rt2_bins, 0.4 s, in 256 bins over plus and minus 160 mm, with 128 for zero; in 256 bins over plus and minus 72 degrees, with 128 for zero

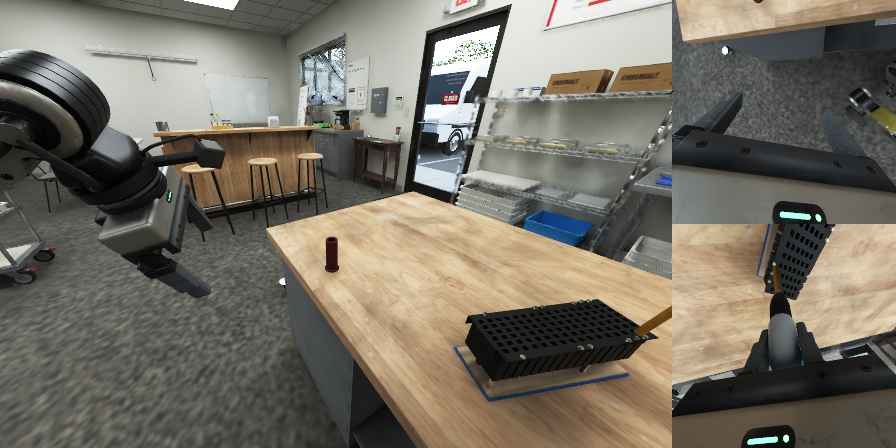R 506 -457 292, 41 -4 -91, 51 84 19, 35. L 347 280 290, 42 0 -91, -78 -51 -36, 108. Base. Camera 129 22 476, 87 22 -45, 24 -97 0

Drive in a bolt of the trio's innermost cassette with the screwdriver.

0 127 127 122 130 127 128 198 128 128 128 128 128 128 5 128 128 128
